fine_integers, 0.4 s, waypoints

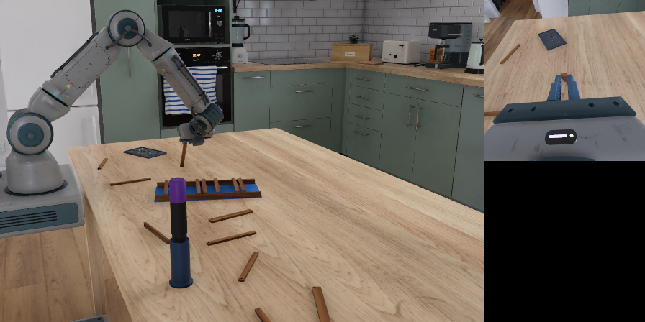R 553 165 111, -6 86 -51, 100 7 0, 11. Base. Camera 53 -1487 513, 38 89 -27, 92 -39 0
55321,16520,11086,-15265,-16431,-8703,1143,0,0,0

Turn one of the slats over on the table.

55702,11753,7169,-18129,-19460,-5537,1031,2,1,3
